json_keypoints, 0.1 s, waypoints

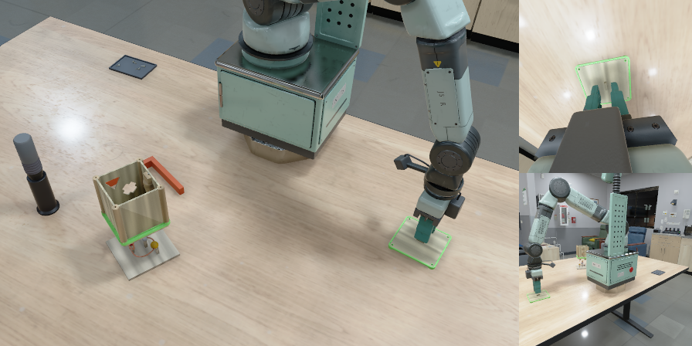R 160 403 42, 0 -1 -100, 99 -11 0, 22. Camera 950 440 893, -63 -34 -70, -48 88 1
{"arm": {"points": [160.0, 404.0, 161.7, 139.1, 405.5, 41.7, 180.6, 401.1, 41.6]}}

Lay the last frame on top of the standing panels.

{"arm": {"points": [158.7, 402.0, 146.7, 137.8, 403.6, 26.7, 179.3, 399.2, 26.7]}}
